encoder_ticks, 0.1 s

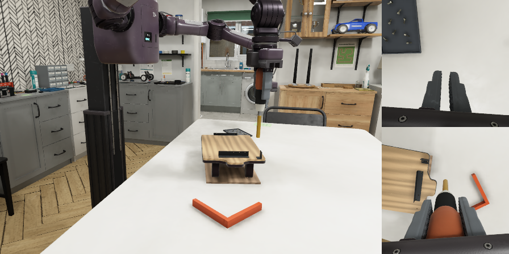R joints 109 33 -122 60 -78 24 -95, 612 -323 297, 0 0 -100, 51 -86 0, 35. L joints 89 33 -114 53 -69 14 52, 609 324 157, 0 0 -100, 87 49 0, 10. Torso joints 807. Base. Camera 633 -1108 395, -27 93 -25, 96 28 1
3285,2428,655,2736,1160,2321,964,35,3058,2421,754,2648,1261,2203,2642,10,807,0,0,2048

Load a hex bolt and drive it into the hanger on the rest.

3286,2428,655,2738,1159,2321,964,0,3058,2480,765,2757,1271,2159,2655,20,807,0,0,2048
